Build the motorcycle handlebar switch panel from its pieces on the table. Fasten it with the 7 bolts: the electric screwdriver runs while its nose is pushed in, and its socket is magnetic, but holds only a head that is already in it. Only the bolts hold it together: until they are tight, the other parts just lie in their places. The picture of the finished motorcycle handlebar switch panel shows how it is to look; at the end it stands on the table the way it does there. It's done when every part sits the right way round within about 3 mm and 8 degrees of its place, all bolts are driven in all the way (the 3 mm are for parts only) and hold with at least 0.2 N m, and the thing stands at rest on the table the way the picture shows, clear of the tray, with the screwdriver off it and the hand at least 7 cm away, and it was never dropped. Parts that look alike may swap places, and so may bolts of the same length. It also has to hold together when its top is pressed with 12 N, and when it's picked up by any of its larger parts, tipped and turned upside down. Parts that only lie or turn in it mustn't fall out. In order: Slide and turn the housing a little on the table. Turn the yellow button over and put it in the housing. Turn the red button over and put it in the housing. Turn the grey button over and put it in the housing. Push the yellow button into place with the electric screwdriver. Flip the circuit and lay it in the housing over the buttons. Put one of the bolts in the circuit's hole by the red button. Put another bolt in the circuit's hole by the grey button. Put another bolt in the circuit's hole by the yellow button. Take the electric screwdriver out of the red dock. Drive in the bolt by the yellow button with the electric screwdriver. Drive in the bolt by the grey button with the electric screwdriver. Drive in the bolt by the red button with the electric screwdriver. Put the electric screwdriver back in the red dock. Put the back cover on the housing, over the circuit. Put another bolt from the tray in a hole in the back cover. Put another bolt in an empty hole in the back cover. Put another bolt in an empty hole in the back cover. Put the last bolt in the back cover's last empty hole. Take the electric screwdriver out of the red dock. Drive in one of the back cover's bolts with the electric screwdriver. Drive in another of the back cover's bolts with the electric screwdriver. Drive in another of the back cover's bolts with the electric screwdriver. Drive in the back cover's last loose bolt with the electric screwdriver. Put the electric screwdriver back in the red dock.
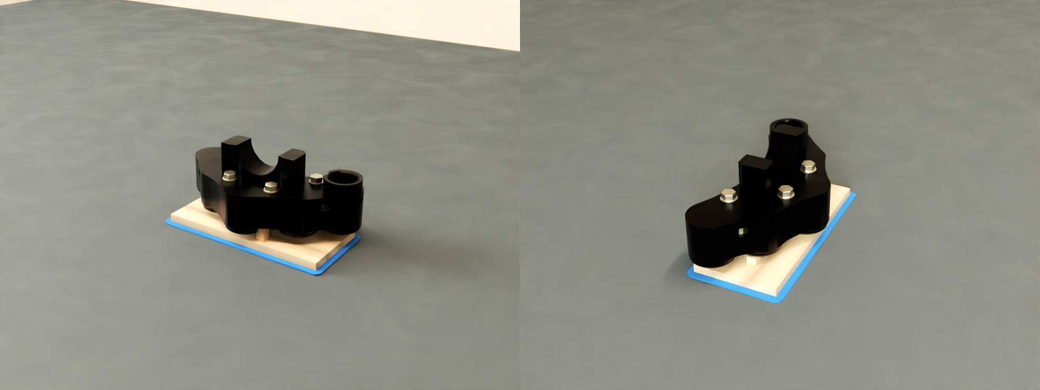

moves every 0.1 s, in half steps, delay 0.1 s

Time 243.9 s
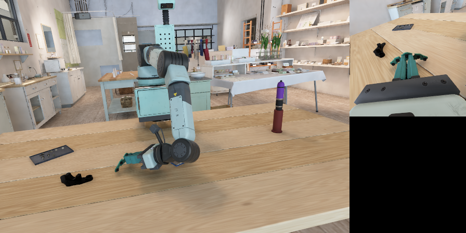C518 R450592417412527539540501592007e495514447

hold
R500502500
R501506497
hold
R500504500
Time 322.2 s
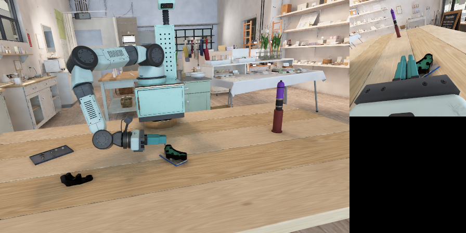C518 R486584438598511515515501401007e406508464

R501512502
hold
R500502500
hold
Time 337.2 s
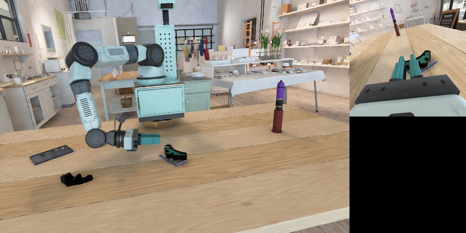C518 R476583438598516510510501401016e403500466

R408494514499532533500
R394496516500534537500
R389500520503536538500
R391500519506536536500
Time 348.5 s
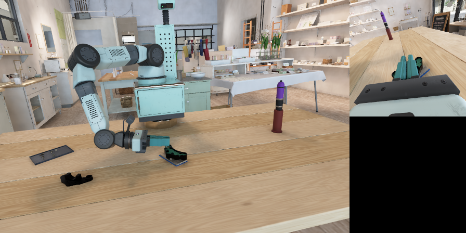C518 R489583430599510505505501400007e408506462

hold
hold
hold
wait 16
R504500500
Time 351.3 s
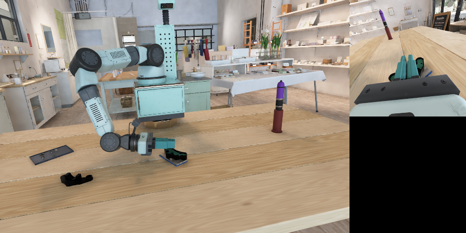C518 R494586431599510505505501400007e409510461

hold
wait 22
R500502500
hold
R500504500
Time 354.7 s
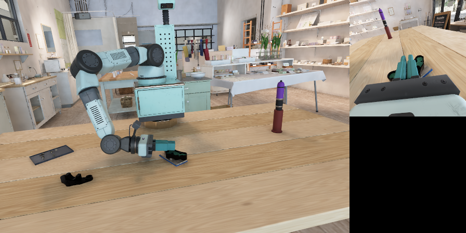C518 R494588431599510505505501400007e410511461

R501504502
hold
hold
hold
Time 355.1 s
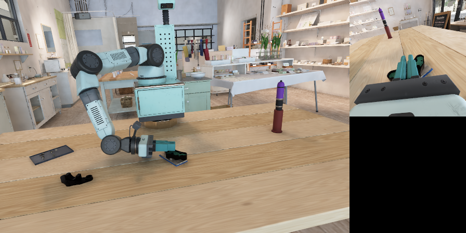C518 R494588431599510505505501400007e410512461

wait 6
R499502498498502501500
hold
R502502499500500500500
R503502501
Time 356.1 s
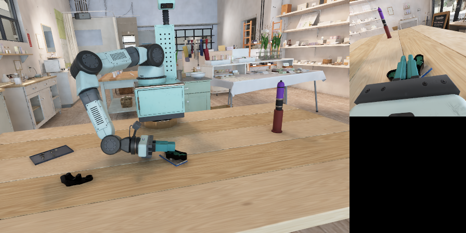C518 R494589431599511505505500400007e410512461

hold
R498502501
R498504501
R497504499
hold
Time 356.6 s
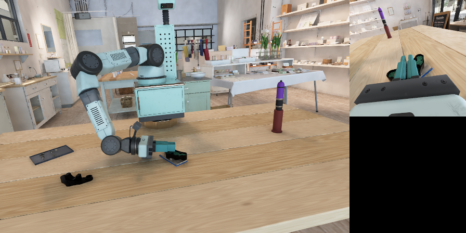C518 R494589431599510505505500400007e410512461

R500500500
hold
hold
hold
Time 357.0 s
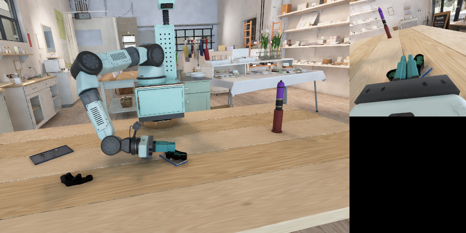C518 R494589431599511505505501400007e410512461

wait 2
Re515490489
hold
R500500500500500500509
hold
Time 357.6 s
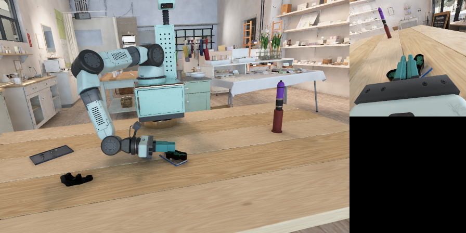C518 R494589431599511505505501400007e412511459

hold
hold
hold
R496494500
R489486500
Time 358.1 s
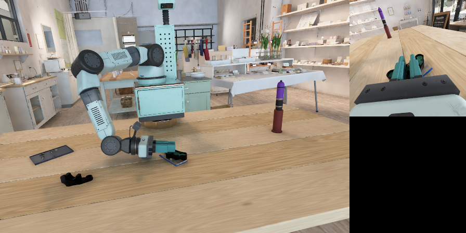C518 R494589431599511505505501400016e411511459

R480482498
R473484498
R476488499
R482492499
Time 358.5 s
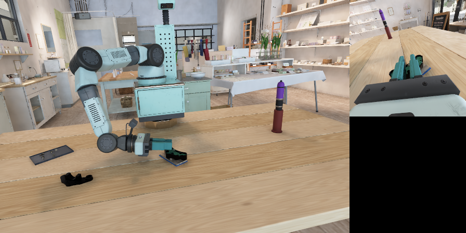C518 R489586431599511505505501400016e409507461

hold
hold
hold
hold
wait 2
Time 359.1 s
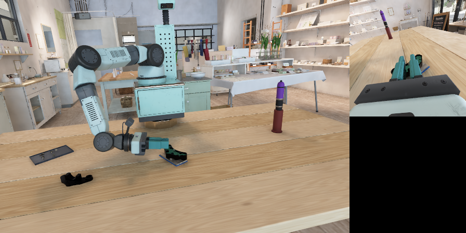C518 R488585430599511505505501400016e409507461

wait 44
R496496502
R490488502499502503500
R473484503499506509500
R446486510501512517500
R419490514500518526500
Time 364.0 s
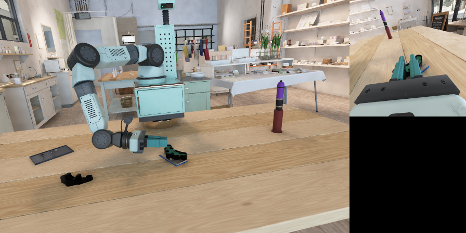C518 R484583431599515502502500400016e406500464

R402494519502524532500
R397496519503524533500
R396494519505524533500
R394494520506524534500
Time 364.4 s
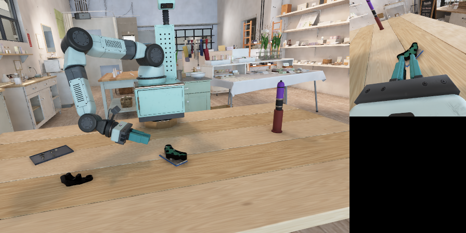C518 R464581435592536487485501401016e398483475

R391496524507526534500
R391500524509524533500
R391506524511524532500
R388508523511524532500
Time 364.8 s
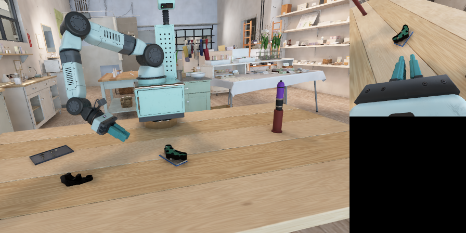C518 R438581441575560473465501406016e397468484

R385508526513524531500
R385508526515524531500
R385508526517526530500
R386510523517526530500
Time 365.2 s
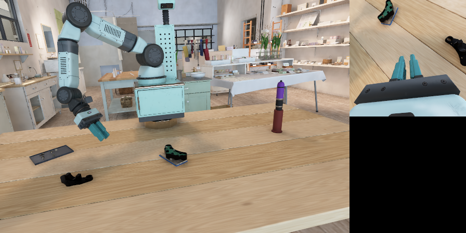C518 R414583446554578468449501414016e398460489

R386514523519524529500
R389518524520524528500
R388518527522524528500
R392518527522524528500
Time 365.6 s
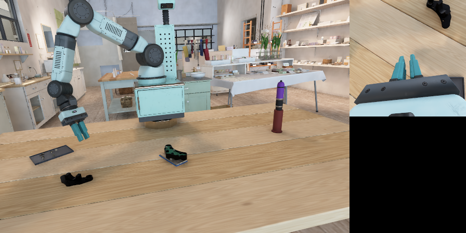C518 R394585451535589472436501423016e401458487

R390518528523524525500
R397518528523524523500
R407516526521522519500
R422514521518518516500
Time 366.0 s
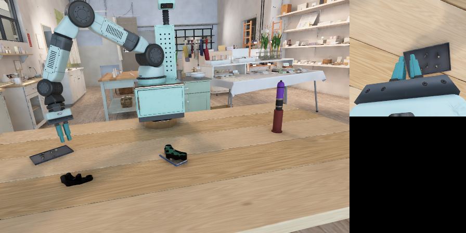C518 R372589457515597483424500436016e404463481

R440518516516514513500
R456520514512510508500
R480520508506504504500
R493514503
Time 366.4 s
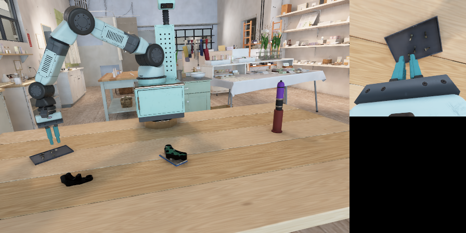C518 R360593461507599492418501443016e404468476

R500508500
hold
hold
hold
hold
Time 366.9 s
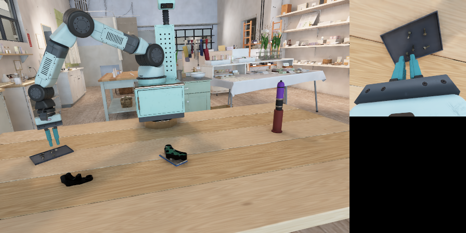C518 R360594461506599492418500443016e403469476

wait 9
R503502497
R507504491
R513508484
R515510479
R515514479
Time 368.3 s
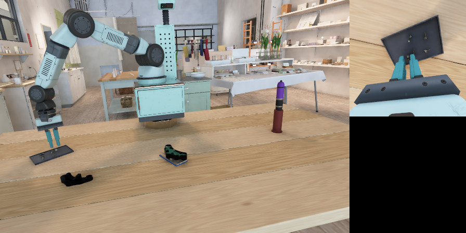C518 R362595458506599492418501443016e405470474

R513516484
R508514488
R502512495
R499510498
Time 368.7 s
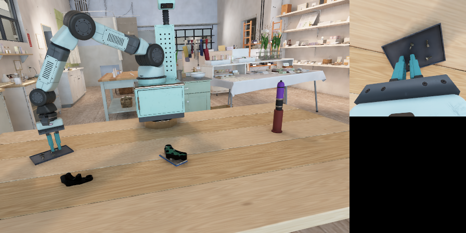C518 R364597456506599492418500443016e405472473

R500512500
R502512499500500500500
R503512501
hold
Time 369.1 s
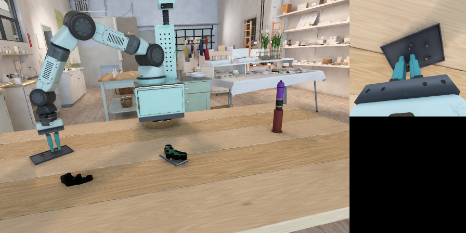C518 R363598456505599491418499443015e405472473

hold
hold
hold
hold
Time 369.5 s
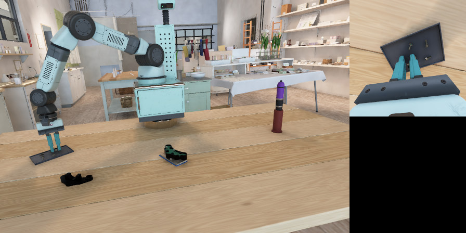C518 R363598456505599491418499443015e405472473

R504508498
R502504499
R502496499
R502488499
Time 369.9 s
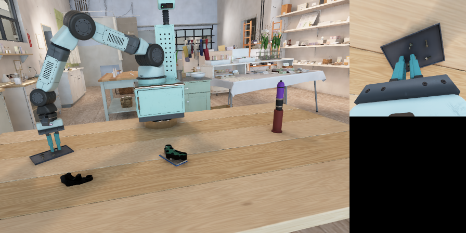C518 R364597456505599492418500443016e405472473

R500482500
R500482500
R501490502
R501496502
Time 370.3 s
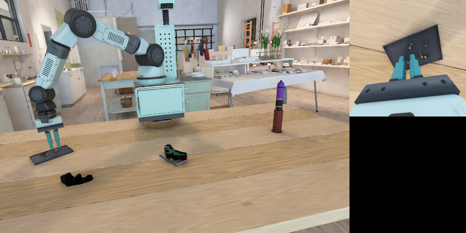C518 R364594456506599492418500443016e406469473

hold
hold
hold
hold
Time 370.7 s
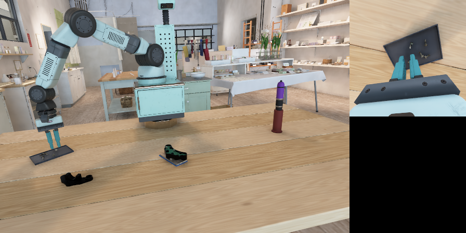C518 R364594456506599492418500443016e406469473

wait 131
R500502500
R500510500
R500518500
R500520500
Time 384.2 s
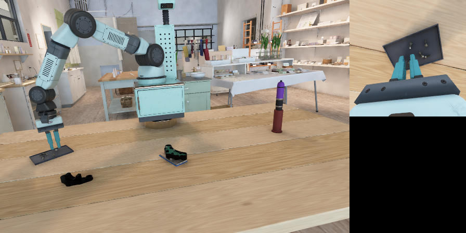C518 R364596456506599492418500443016e406471473

R500518500
R501512497
R501508497
hold
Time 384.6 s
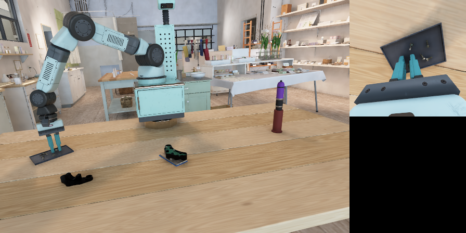C518 R364599456506599492418500443016e405473472

R500502500
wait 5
R501500502
hold
hold
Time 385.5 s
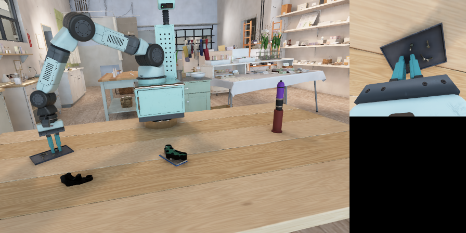C518 R364599456506599492418500443016e405473473

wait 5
R500500500500500500494
hold
R500500500500500500494
R500500500500500500497
hold
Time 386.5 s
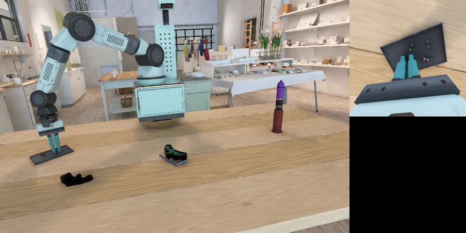C518 R364599456506599492418500443007e405473473

hold
hold
R500500500500500500497
hold
hold
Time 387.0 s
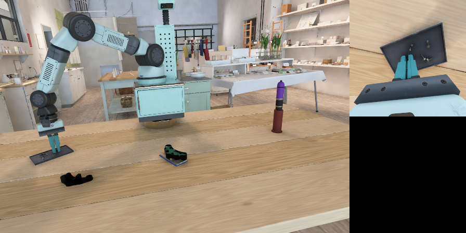C518 R364599456506599492418500443007e405473473

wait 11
R500498500
R502486499499498498500
R510472498497496497500
R538462488491490493500
R571458477483484485500
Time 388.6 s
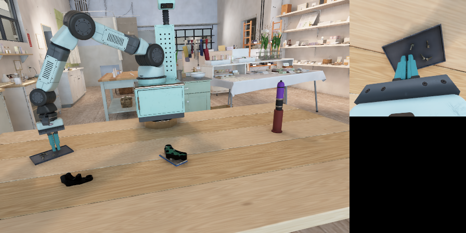C518 R365595455507599490419500441007e406468474

R596464471478478479500
R606470469476474478500
R611474465475474476500
R610476463476474473500e481488532
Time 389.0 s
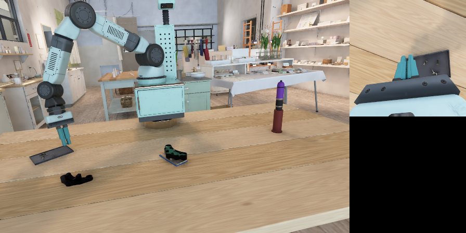C518 R385588449523595477430500429007e404460482

R613476464477474471500
R614476466479474470500
R614480468481474469500
R615482470483472468500
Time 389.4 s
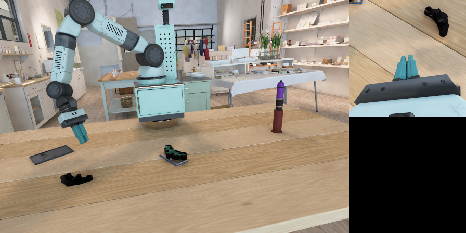C518 R409583441546583469444500417007e401460485

R618484471483472468500
R618484471484472468500
R615486474486474467500
R615486474488474466500
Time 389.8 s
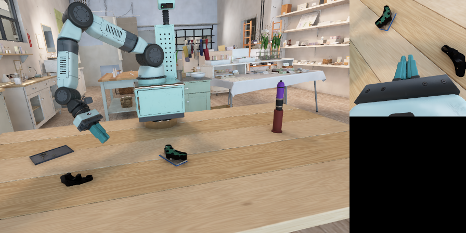C518 R433580435569567472462500407007e400467481

R617490473489474463500
R616492471492474464500
R616494471494472464500
R613496475494474466500
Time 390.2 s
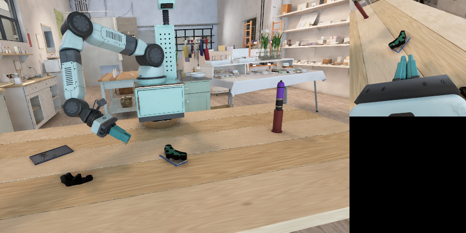C518 R460578428590542485483501401007e402479472

R609498476496474465500
R604498474497476467500
R597502477499478470500
R582508483501482476500
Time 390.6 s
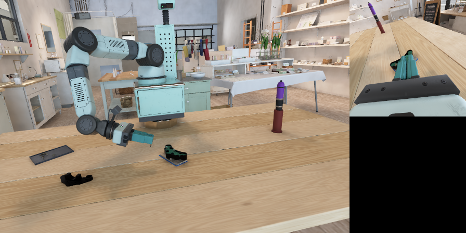C518 R479578423598522500499501400007e410496461

R566516492501488482500
R549520497500494489500
R532518500
R520514500e506520498
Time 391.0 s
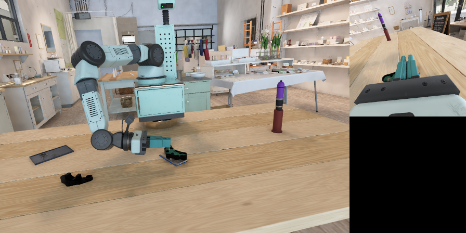C518 R492581422599511508508500400007e416505456

R508508499500500500500
hold
hold
hold
